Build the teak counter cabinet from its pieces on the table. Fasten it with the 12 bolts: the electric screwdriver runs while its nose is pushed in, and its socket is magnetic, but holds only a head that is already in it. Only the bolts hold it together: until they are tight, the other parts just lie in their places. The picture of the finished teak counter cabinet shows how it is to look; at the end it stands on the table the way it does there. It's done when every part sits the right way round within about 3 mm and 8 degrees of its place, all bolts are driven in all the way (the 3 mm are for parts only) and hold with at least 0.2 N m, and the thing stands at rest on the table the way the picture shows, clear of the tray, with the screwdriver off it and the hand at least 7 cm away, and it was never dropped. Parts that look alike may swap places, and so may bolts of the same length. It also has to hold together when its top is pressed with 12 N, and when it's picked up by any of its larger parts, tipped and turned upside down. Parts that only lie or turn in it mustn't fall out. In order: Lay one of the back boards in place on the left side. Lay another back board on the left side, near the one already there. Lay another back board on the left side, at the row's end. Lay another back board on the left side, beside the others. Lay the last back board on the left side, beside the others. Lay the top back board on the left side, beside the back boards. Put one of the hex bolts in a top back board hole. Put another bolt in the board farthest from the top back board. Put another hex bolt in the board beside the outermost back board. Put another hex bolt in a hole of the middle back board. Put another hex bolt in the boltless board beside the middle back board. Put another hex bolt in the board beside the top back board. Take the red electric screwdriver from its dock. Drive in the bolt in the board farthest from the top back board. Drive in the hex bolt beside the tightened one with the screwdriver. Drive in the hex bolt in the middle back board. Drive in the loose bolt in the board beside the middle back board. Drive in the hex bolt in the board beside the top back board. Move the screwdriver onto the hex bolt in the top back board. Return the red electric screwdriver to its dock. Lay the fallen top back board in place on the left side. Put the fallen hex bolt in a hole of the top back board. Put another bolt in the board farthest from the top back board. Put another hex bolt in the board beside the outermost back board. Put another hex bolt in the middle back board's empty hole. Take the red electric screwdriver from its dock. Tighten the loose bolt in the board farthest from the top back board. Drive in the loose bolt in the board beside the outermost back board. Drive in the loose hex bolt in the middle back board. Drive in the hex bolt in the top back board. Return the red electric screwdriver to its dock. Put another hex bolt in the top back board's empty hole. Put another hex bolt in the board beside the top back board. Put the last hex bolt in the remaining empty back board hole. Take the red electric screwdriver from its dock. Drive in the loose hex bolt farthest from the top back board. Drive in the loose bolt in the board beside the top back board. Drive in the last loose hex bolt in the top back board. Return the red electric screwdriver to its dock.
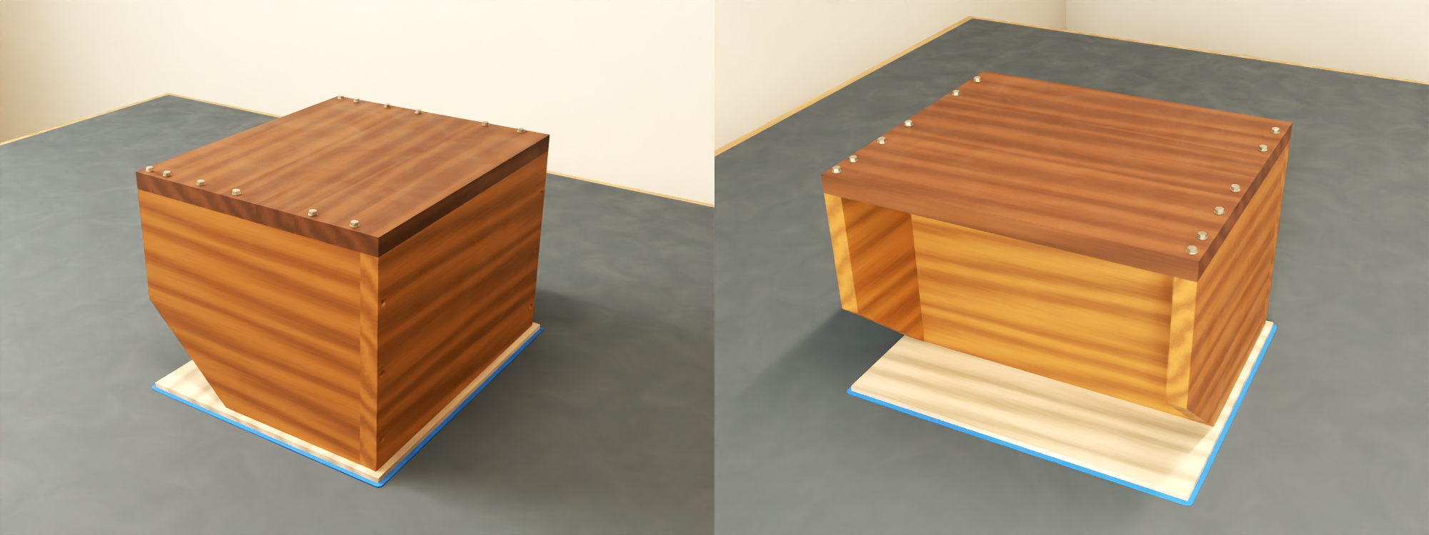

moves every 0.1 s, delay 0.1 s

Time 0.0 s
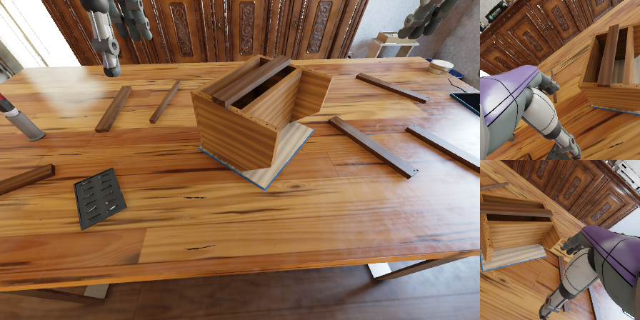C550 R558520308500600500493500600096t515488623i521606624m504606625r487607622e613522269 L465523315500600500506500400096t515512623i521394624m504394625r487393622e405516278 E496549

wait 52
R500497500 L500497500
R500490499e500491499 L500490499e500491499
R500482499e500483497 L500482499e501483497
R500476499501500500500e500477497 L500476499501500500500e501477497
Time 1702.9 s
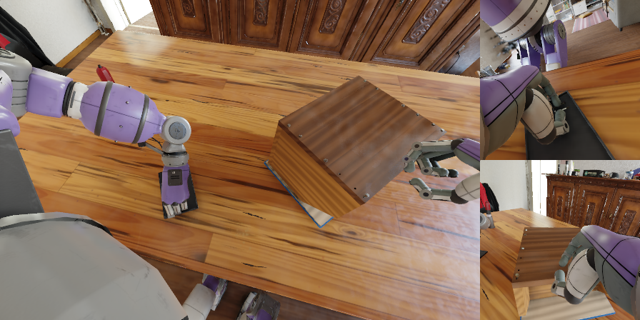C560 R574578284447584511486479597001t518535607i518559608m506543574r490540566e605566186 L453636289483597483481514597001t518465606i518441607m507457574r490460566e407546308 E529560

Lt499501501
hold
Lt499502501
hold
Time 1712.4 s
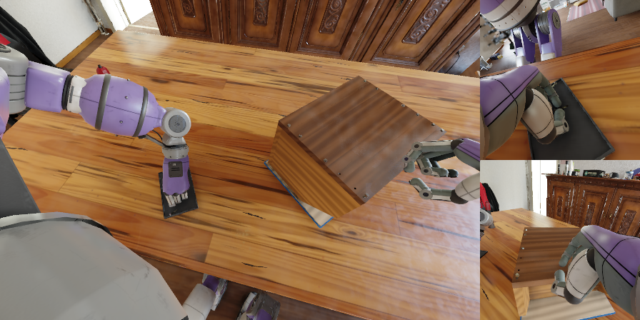C560 R574578284447584511486479597001t518535607i518559608m506543574r490540566e605566186 L452636297481598492481504598000t518463606i518443608m506457574r490460566e407544309 E529560

Li501505500
hold
Lt500501501i500501500
Lt500501500i500501499m500500499
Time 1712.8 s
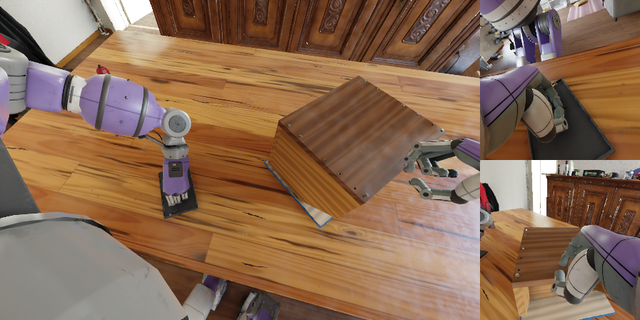C560 R574578284447584511486479597001t518535607i518559608m506543574r490540566e605566186 L452636297481598492481504598000t518461605i519447608m506457574r490460566e407544309 E529560

Lt500500499i500502499m500500497r500500497
Lt500499500
Lm501500497r500500497
L500501500t500499501m500500497r500499497
L500499500i500501500
L500495500
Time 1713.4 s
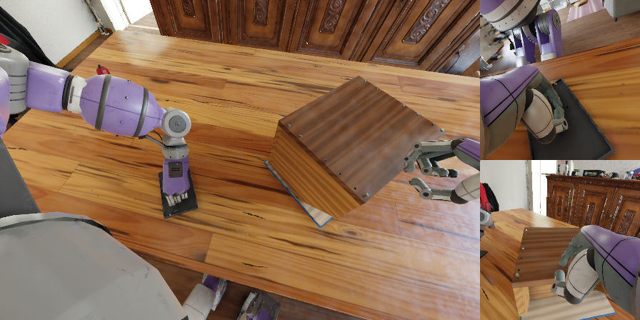C560 R574578284447584511486479597001t518535607i518559608m506543574r490540566e605566186 L452636297481598492481504598000t518461605i519448607m506457570r490459562e407544309 E529560

L500490500r500500501
L500485500m500500501
L500481500
L500482500
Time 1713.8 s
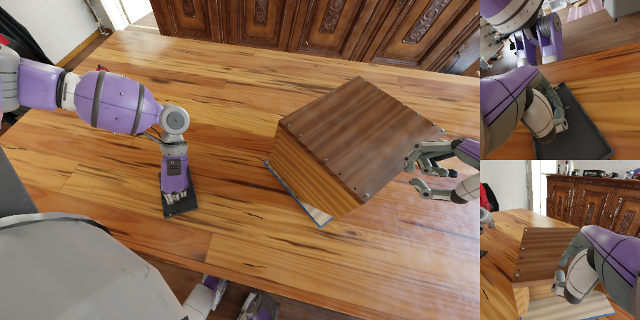C560 R574578284447584511486479597001t518535607i518559608m506543574r490540566e605566186 L452632297481598492481504598000t518461606i519448608m506457569r490459561e405543308 E529560

L500486500r500500501
L500492500
L500497500
L500499500
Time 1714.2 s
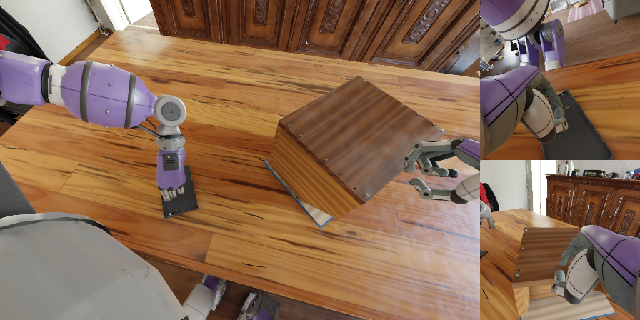C560 R574578284447584511486479597001t518535607i518559608m506543574r490540566e605566186 L452626297481598492481504598000t518461606i519448608m506457570r490459562e403540306 E529560

hold
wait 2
Lt500499499
hold
hold
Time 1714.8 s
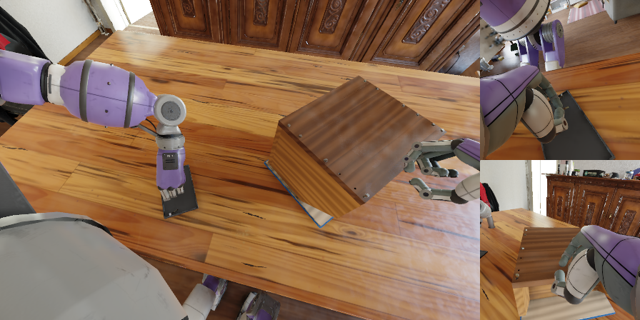C560 R574578284447584511486479597001t518535607i518559608m506543574r490540566e605566186 L452626297481598492481504598000t518461606i519448608m506457570r490459563e403540306 E529560

hold
hold
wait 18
L502499500500500499500
L504497499500500497500
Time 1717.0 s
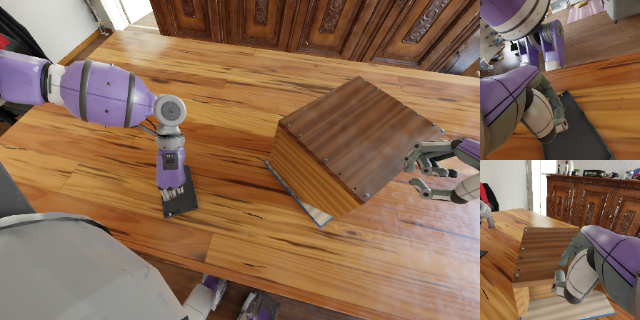C560 R574578284447584511486479597001t518535607i518559608m506543574r490540566e605566186 L452626297481598492481504598000t518461606i519448608m506457570r490459563e403540306 E529560

L506496498500501496500
L509494498500501495500
L513491497499502492500
L516489496499502490500
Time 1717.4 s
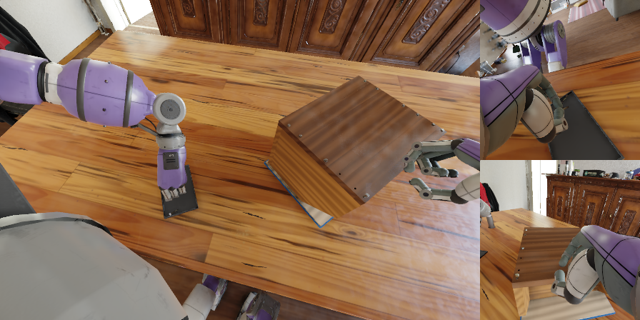C560 R574578284447584511486479597001t518535607i518559608m506543574r490540566e606566186 L455624296486599492482505598000t518461606i519448608m506457570r490459563e402540306 E529560

L518489496499502489500
L521487496499502487500
L524485495499502485500
L527483493499503484500
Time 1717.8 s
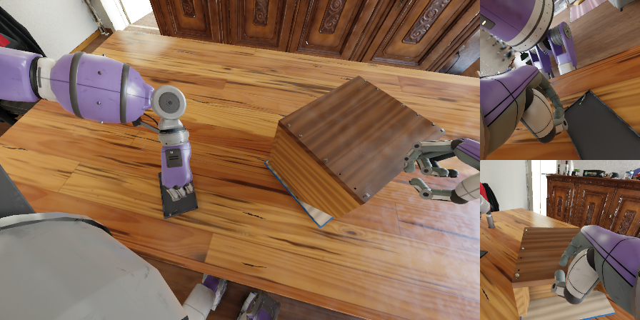C560 R574578284447584511486479597001t518535607i518559608m506543574r490540566e605566186 L463619295503600491487509599000t518461606i519448608m506457570r490459563e401538305 E529560

L528482493499503484500
L529483494499503484500
L530483494499502483500e503498504
L532481494499502482500
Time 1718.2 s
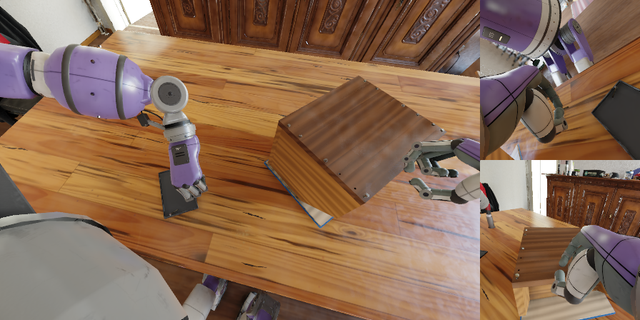C560 R574578284447584511486479597001t518535607i518559608m506543574r490540566e605566186 L476611292526596489494513599000t518461606i519448608m506457570r490459563e402538306 E529560

L532481494499502483500
L532482494499502483500
L533482494499502483500
L534481494500502483500
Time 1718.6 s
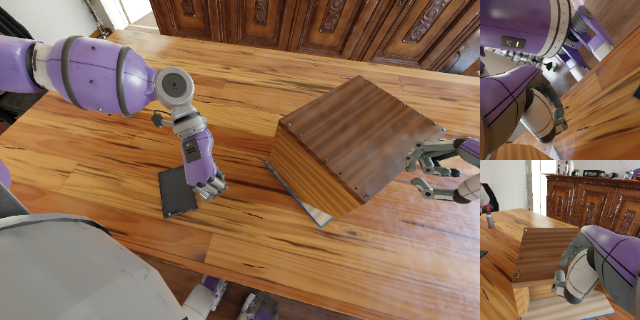C560 R574577284447584511486479597001t518535607i518559608m506543574r490540566e606566186 L491602289549586487501515599000t518461606i519448608m506457570r490459563e404538308 E529560

L535481494500501483500
L536481494500501483500
L534481495500501484500
L533481496500501486500e516505509
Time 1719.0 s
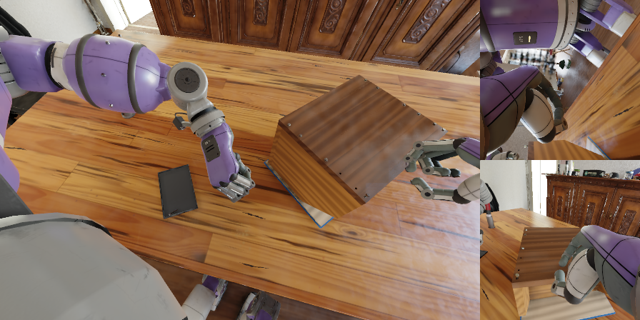C560 R574577284447584511486479597001t518535607i518559608m506543574r490540566e606566186 L507593286568571485507514599000t518461606i519448608m506457570r490459563e409541311 E529560

L535481496501500486500
L536482495501500486500
L535482494501500486500
R500499501 L533481495501500487500e521507510
